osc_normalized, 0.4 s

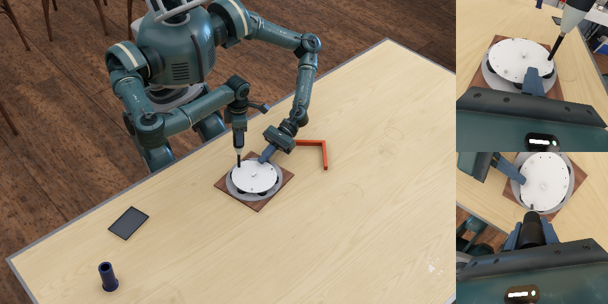R 372 -20 168, 0 0 -100, 82 -58 0, 37. L 408 53 39, 9 -93 -37, -100 -10 0, 0. Base. Camera 1393 -872 1432, -55 44 -71, 64 77 -2

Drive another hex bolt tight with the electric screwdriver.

[0.000, 0.000, 0.081, 0.000, 0.000, 0.000, 0.50, 0.000, 0.000, 0.000, 0.000, 0.000, 0.000, 1.00, 0.000, 0.000, 0.000]
